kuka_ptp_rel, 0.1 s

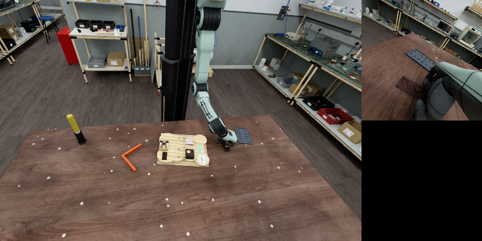R joints 34 4 90 38 -98 -79, 452 -94 759, -12 10 -99, 61 79 0, 28, tips 22 23 129, 22 89 130, 7 53 90, -14 48 80. Torso joints 686. Base. Camera 687 -853 1592, -47 56 -68, 71 70 9

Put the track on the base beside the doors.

GRIP(24.1)
SET_thumb({thumb_x 0.0, thumb_y 2.5, thumb_z 0.0})
SET_index({index_x 0.1, index_y -2.6, index_z 0.0})
